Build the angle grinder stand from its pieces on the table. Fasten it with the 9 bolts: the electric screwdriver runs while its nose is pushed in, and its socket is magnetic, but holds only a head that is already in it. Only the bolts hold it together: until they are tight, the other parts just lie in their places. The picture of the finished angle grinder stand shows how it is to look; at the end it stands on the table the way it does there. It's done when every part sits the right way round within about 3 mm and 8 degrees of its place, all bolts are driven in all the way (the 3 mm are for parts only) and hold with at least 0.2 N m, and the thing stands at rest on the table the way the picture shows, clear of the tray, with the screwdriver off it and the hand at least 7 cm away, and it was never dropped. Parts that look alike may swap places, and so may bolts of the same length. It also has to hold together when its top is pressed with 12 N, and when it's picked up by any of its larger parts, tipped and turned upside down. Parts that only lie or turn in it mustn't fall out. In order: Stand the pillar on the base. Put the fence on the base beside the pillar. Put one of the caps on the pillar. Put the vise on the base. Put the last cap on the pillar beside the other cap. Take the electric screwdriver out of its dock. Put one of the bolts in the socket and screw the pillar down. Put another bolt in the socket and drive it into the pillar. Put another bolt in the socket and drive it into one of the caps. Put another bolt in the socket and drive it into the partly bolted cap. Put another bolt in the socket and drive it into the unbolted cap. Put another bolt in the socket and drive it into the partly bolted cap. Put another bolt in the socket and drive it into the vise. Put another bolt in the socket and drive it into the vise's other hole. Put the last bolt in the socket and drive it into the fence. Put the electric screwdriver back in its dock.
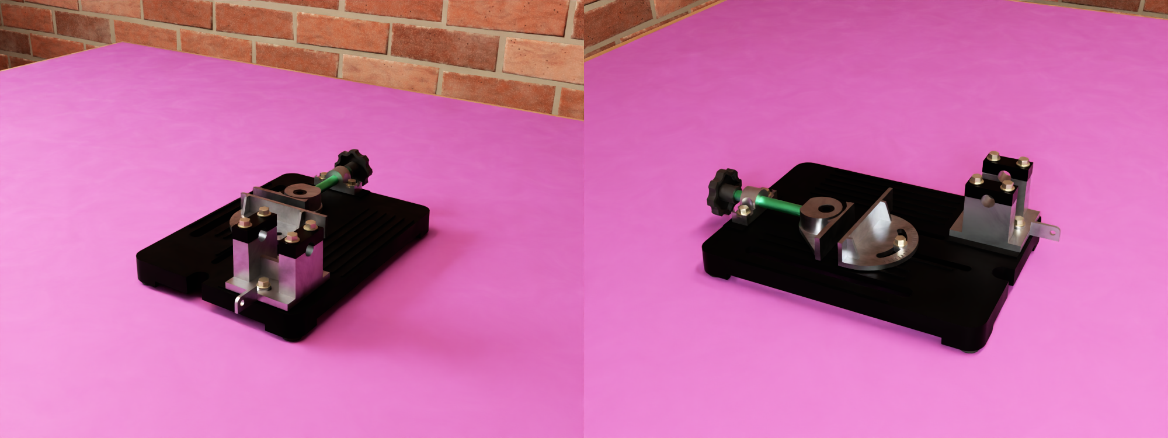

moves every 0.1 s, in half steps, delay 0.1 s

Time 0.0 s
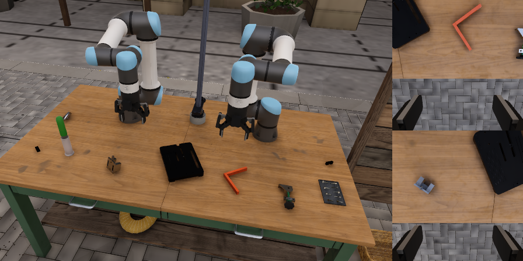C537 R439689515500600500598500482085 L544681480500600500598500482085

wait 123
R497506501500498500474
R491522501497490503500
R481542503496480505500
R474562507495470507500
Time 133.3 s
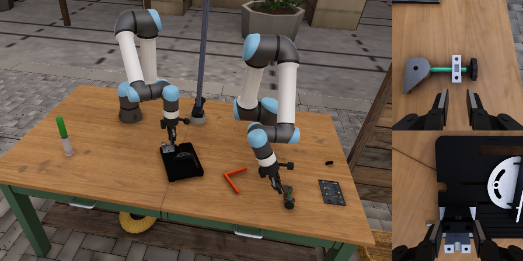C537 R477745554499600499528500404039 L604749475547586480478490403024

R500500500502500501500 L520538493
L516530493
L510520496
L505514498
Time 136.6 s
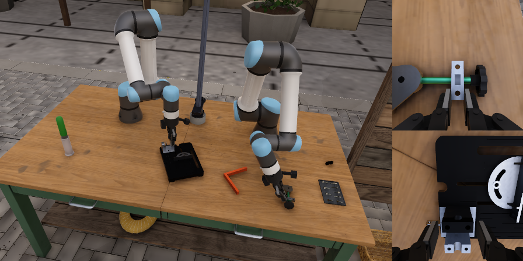C537 R477745554499600500528500404047 L609758473547586480478490403015

L500472500
R500498500 L497462501500498504500
R499490502 L490450509503496514500
R499478502 L480442518504492523500
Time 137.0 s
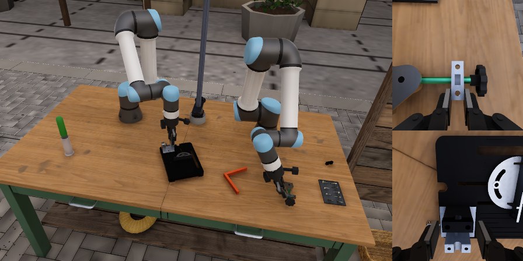C537 R477744554499600500528500404048 L608750474543588482480489403015

R500462500 L468434526504490532500
R503450497500498496500 L461432534508490538500
R515438495497494486500 L456432539511488543500
R530428489493488475500 L454432540514488546500
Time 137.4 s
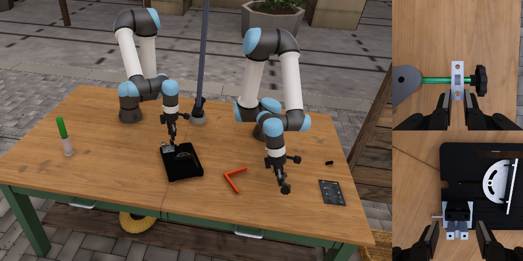C537 R478734554504600499530498405048 L600736481519597488491490401015

R554428479490484466500 L452436539516490547500
R572434471487482458500 L452438539517490548500
R580440472483480452500 L455444536517490548500
R582444473480482449476 L456444534519490549500
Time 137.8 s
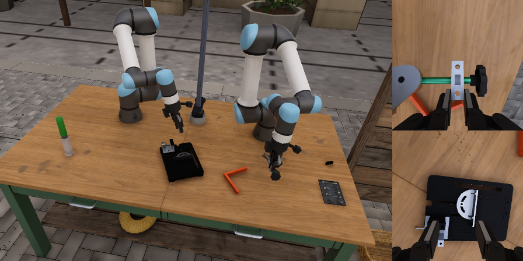C537 R492719548533594491539478411048 L590723489486599499500499400015

R580450472478484448500 L458448535519492549500
R576456472478486448500 L458448535520492547500
R574454472476486447500 L457446537522492548500
R575452470475486445500 L455440538524492548500
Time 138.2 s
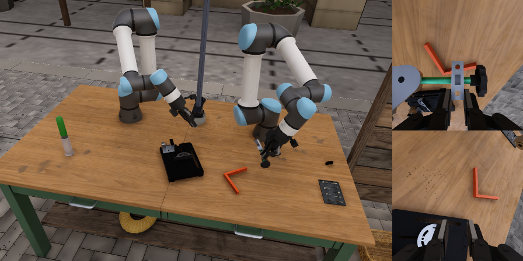C537 R509708542566573482535449421024 L581712497453588510505514401015

R575452470472488446500 L452438539524492546500
R577450469471490448500 L451436541525494545500
R583446471471490449500 L453436542526494543500
R584446473470492451500 L454438540526494538500
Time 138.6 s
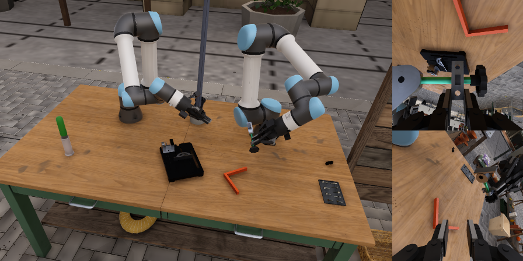C537 R526696535588541476518424437024 L571698506428566520504532405015

R577452475472494457500 L457444537523494533500
R565462479477494465500 L462454530517496526500
R549472485483496474500 L471464523514498519500
R534482490488498482500 L483476517510500513500
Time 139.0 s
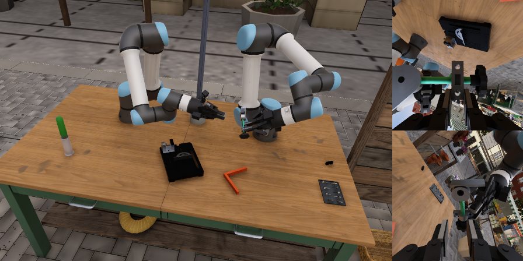C537 R540687530596515475501413452024 L563688513416549524500545410015

R517494496494500489500 L493488508
R505500498
hold
L500500500502500501500
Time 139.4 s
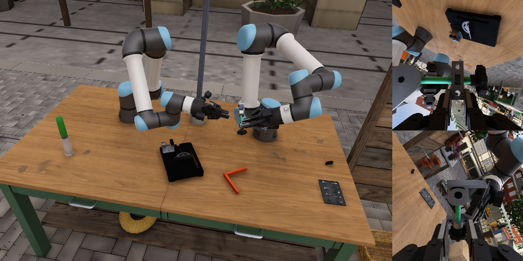C537 R542686530596510475497411454024 L562686514415546525499546411015

hold
hold
hold
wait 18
R505500498
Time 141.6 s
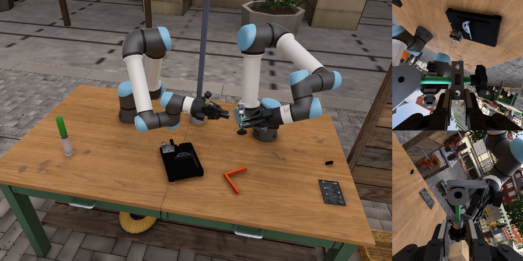C537 R542686530596510475497411454024 L562686514415546525499547412015

R516502493
R528504490500498500500
R539504488
R541504489
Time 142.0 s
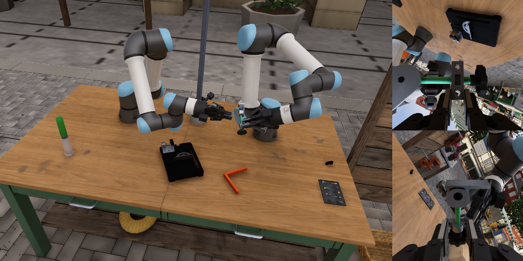C537 R547687528596510475497411454024 L562686514415546525499547412015

R539506488
R532504491
R522502494
R512500498
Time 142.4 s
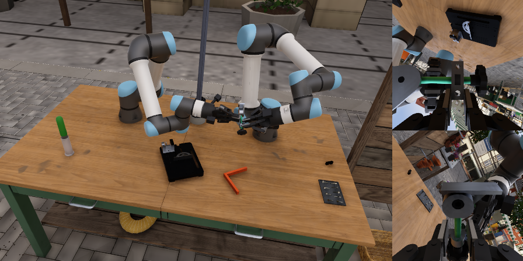C537 R555688526596510476497411454024 L562686514415546525499547412015

R509500499
hold
R503502499
hold
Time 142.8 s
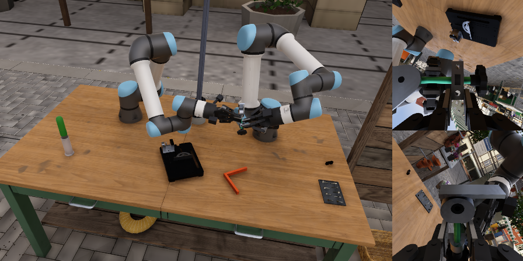C537 R556688526596510475497411454024 L562686514415546525499547412015

R500500500502500501476
hold
hold
hold
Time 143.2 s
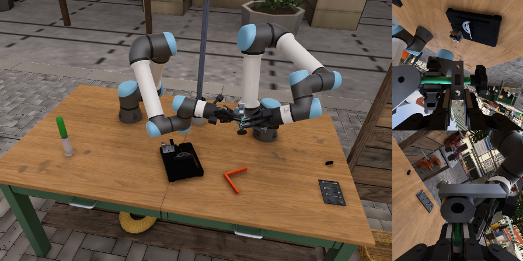C537 R556688525596510475497412453009 L562686514415546525499547412015

hold
hold
hold
hold
hold
hold
hold
hold
hold
hold
hold
hold
hold
hold
hold
hold
hold
hold
hold
R500500500500500500500
hold
hold
L500500500
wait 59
L500500500500500500515
L500500500500500500509
hold
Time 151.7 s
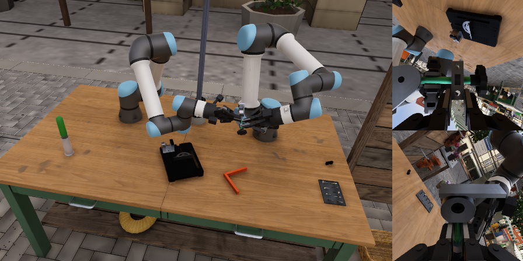C537 R556688525596510475497412453009 L562686514415546525499547412029

hold
hold
hold
hold
L504498500
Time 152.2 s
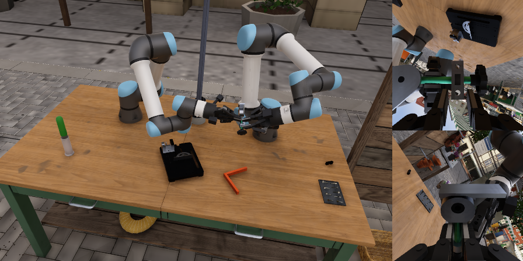C537 R556688525596510475497412453009 L562686514415546525499547412025

L512494496
L522486494
L534480490
L553476487503498497500
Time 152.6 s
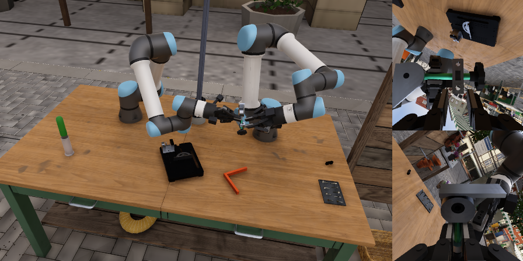C537 R556688525596510475497411454009 L566684513415546525499547412025

L569476485507496492500
R494506500497500503500 L584490490513492484500
R484514498492500510500 L594516503520486478500
R472524495489502517500 L598536514522482472500
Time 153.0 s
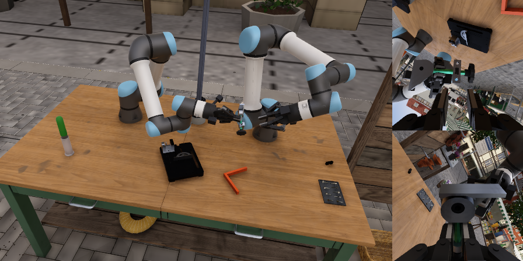C537 R555689525596512475500410456009 L584682511418553523511554416025

R464536494484502524500 L596548519523480468533
R454544492481500531500 L590554523522478468500
R445550491480500539500 L587558524520478467500
R443552492478498543500 L585558524518478466500
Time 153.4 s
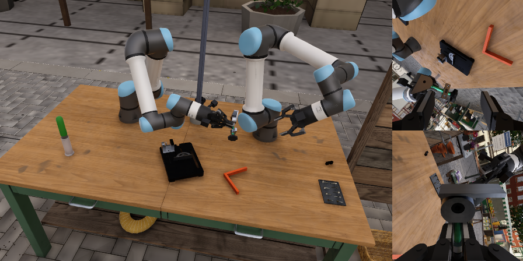C537 R545699524591529472520407469009 L604693516428566520537561430058

R444552490480498544500 L585560524518476466500
R444550488481496546500 L587562524517474464500
R447548492485494548500 L585560524514472465500
R449546492487494549500 L585558524512470464500
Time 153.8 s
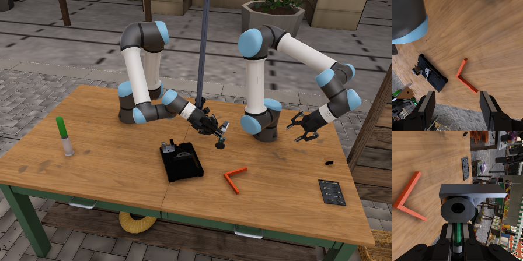C537 R533710522579553469551415483009 L623706520442580516563557447058

R448546494487492549500 L587560524512470464500
R448546494488490547500 L588560527510470465500
R448546494490490548500 L592560528507468466500
R447546492491488548500 L591558526507468466500
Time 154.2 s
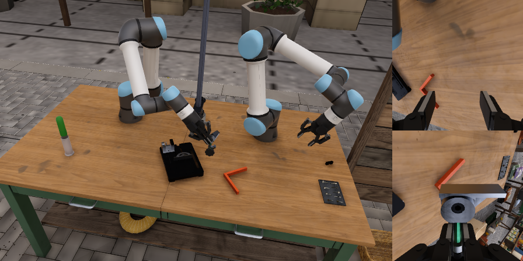C537 R523720521562572469574434494009 L640717525456589512582545465058

R447546494492486546500 L587560524507466466500
R447550494495484545500 L585560524505466467500
R447552492495482545500 L586558526502466468500
R450556491497480546500 L588558527501464470500
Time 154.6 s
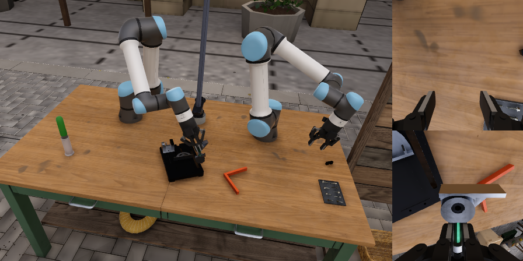C537 R509732519535589471594466508009 L662731531476597506597524493058

R452560491497478544500 L587560524499464471500
R457558494498480538500 L582558522498466473500
R468554494500482532500 L577554522499468476500
R480546496501486524500 L565546520497472480500
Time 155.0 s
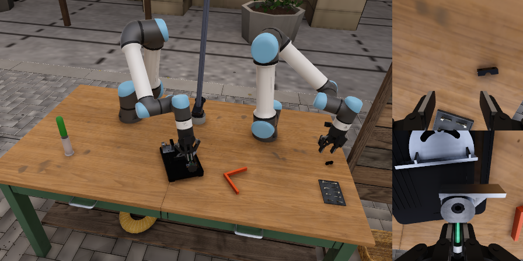C537 R500745518512596475597494524009 L680744536492600502598507518058

R492534499498492514500 L548536515497480486500
R498522499498496506500 L529522509497488490500
L511510504
R500500500500500500500
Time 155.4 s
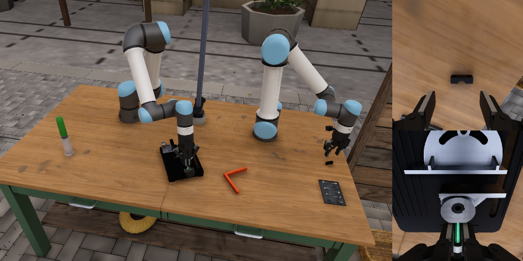C537 R499751518507597475596501528009 L687749538499600499596502528058

L501500498501500498500
hold
L500500500
hold
hold
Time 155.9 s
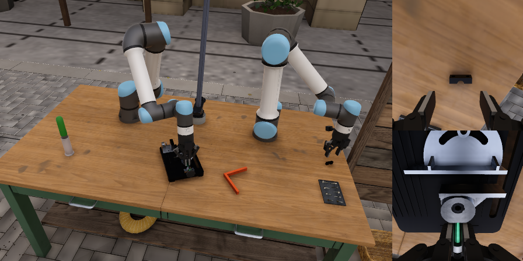C537 R499750518507597475596501528009 L687749538499600500596501528058

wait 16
R503502499
R503508499501500498500
R503510499
R500510500
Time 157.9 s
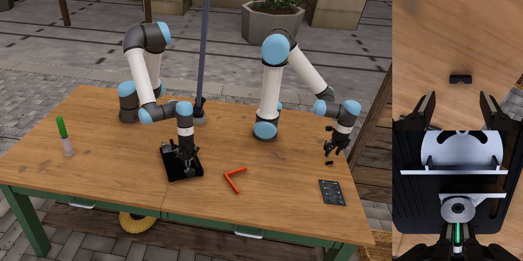C537 R499752518507597475596500528009 L687749538499600500596501528058

R500510500501500498500
R500510500
R501510498
R500510500
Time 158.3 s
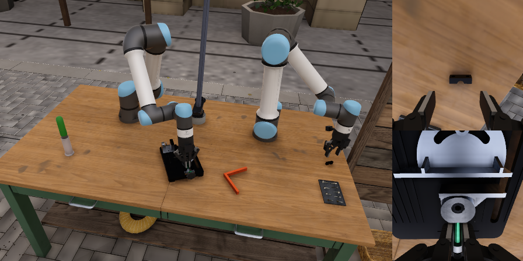C537 R499754517508597475596499528009 L687749538499600500596501528058

R500506500
R500500500
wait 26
R499500502
R501500503
hold
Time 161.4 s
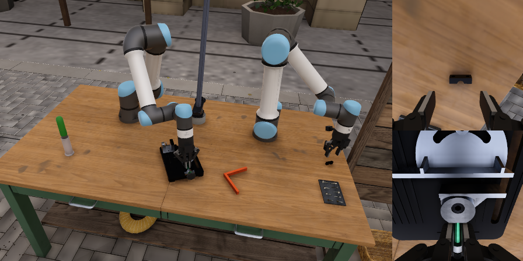C537 R499754517508597475596499528009 L687749538499600500596501528058

hold
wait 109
L500504500
L502514501
L502524501
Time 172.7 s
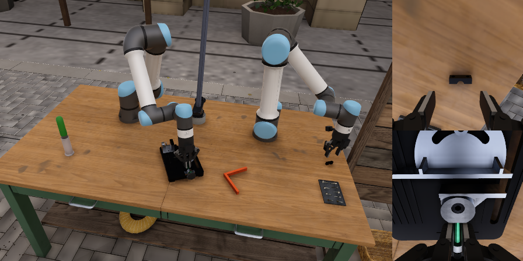C537 R499754518508597475596499528009 L687750538499600500596501528058

L504536501498500499500
L501542503
L501540503
L503532499
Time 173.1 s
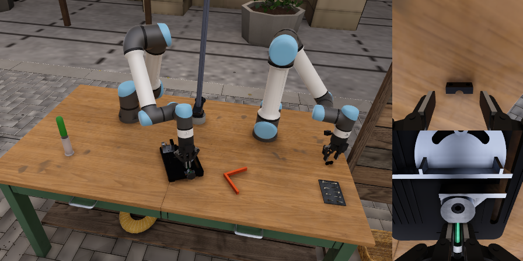C537 R499754518508597475596499528009 L687757539499600499596501528058

L500524500
L498514499
L501508498
L501506498
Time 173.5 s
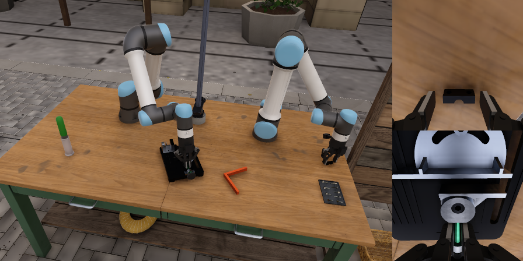C537 R499754518508597475596499528009 L688762538499600499596501528058

hold
L500502500
L500500500500500500460
L500500500500500500460
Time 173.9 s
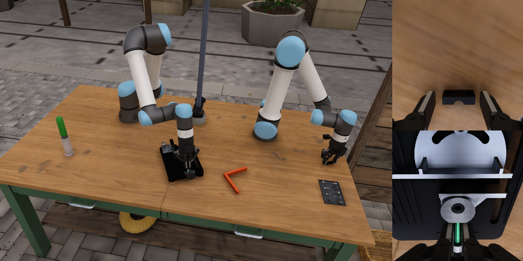C537 R499754518508597475596499528009 L688763538500600499596501528056

L500500500500500500460
L500502500500500500490
L500502500500500500490
L500502500500500500490
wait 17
R500500500502498501514 L500500500
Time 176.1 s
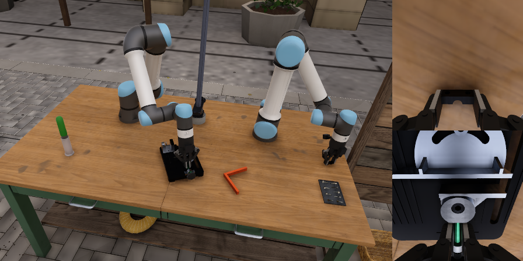C537 R499754518508597475596499528009 L688762538500600499596500528039

R500500500502498501510 L500494500
R500500500500500500500 L500484500
L497468501
L489454500501498503500
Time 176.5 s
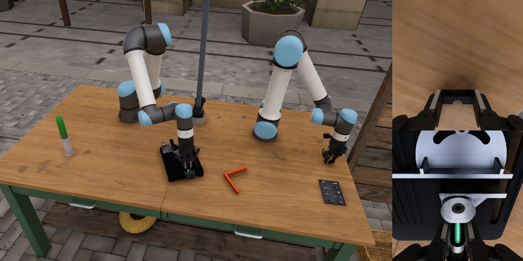C537 R499754518508597476596499529019 L687759538500600499596500528039

R502496501 L467448497504496506500
R501490503 L438446494507496509500
R499484504 L415452496507496509500
R496478505 L399462498509496510500
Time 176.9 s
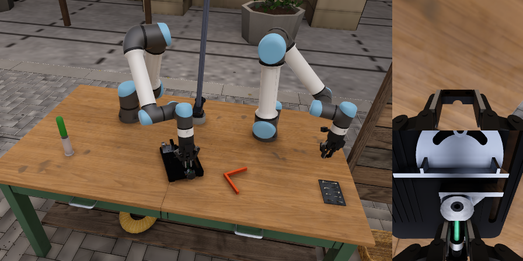C537 R500752518508597476596499529019 L675748538496600502595504531039

R495468507500502500500 L393472498508496512500
R497458512497504497500 L390476499508494512500
R507450520492516488500 L392480500508494512500
R517444526486530481500 L390480499508494512500
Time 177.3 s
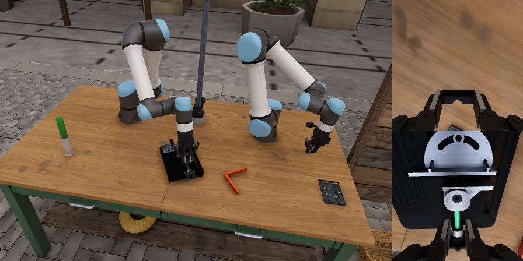C537 R500744521511596472597496523019 L652742538489599508593508535039

R533446531484536476500 L389480496510496513500
R544450535483538472514 L390480495510496513500
R549454539483538467500 L393480494508494512500
R556458542482536465500 L390480495507494514500
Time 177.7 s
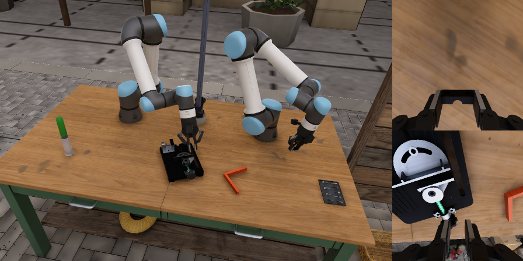C537 R507733527518589458598480500027 L631739537482598514592511538039

R559464541483534463500 L392480495507494514500
R561468542483534461500 L393480498510494513500
R560470544484532459500 L393480498510496513500
R560468544485530457500 L393480498508496512500
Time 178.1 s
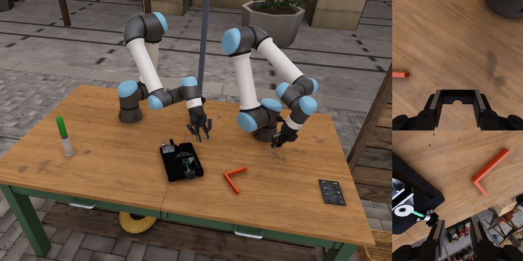C537 R519725536528576441586452480033 L608734537475595519589515543039

R561470542487528456500 L391478497508494512500
R560472539489526457500 L389478496510494513500
R554474537490522460500 L388478494510494513500
R545478533493518465500 L388480494508494512500
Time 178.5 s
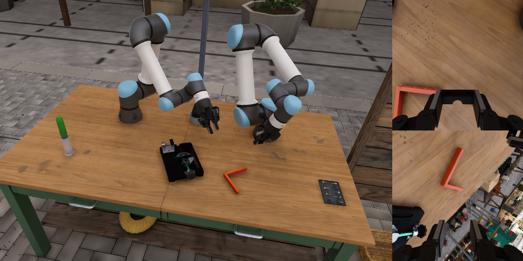C537 R534718546537558427557424469033 L581729536467591526586517548039

R533484524495512474500 L392480495508494512500
R526488517497508481500 L394478496508494512500
R514496508497504490500 L400480496508494512500
R506500502497502497500 L407482495509496510500
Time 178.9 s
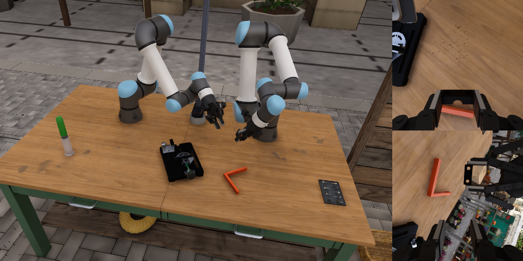C537 R539715550539550423543416467033 L559724536461587530583519552039

L424486495507496509500
L446490495504496506500
L468494498502498505500
hold
